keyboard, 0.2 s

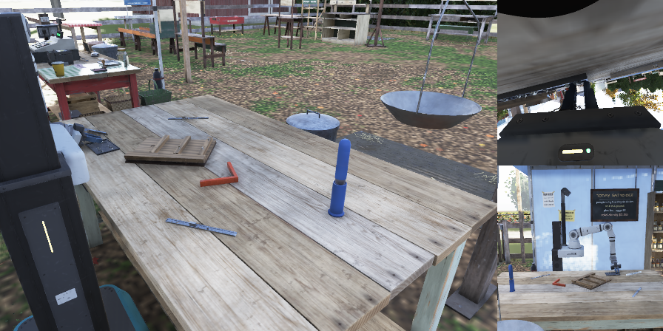R -661 559 1420, 66 46 60, -60 -15 78, 12. Base. Camera 578, 0 44 90, 100 0 0

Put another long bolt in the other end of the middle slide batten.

> x12
